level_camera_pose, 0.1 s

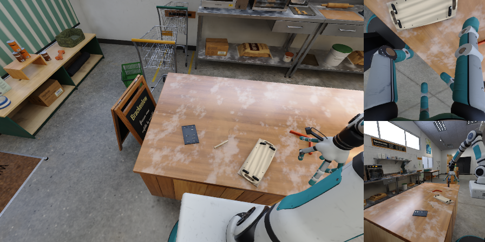R 564 639 288, 0 100 1, 96 0 -28, 81, tips 0 -49 146, 105 -34 136, 28 39 145, -28 39 145, -108 -35 133. Base. Camera 900, 0 78 62, 100 0 0
R641660322500600501596500472081t500500500i500500500m500500500r500500500l500500500 B500500500

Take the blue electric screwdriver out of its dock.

R641660322500600501596500472151t500461501i480506511m522530503r478530503l522507513
